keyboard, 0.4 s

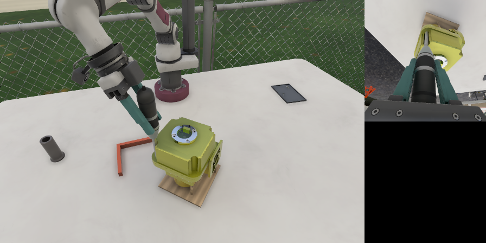R -77 295 341, 40 91 -9, 25 -2 97, 35. Camera 561, -2 65 76, 100 4 0

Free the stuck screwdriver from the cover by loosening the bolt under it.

> w1 q3 x35
